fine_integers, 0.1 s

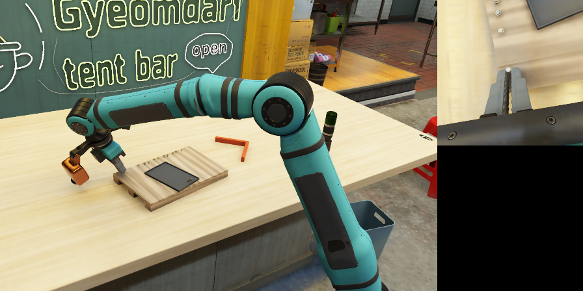R 760 345 50, 6 -44 -90, -99 -12 -1, 6. Base. Camera -257 784 725, 68 -56 -47, -60 -80 7
75958,34519,5004,20910,-18649,4908,587,0,0,0

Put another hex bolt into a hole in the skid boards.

76043,34601,4742,20911,-18648,4907,0,2,-15,-1
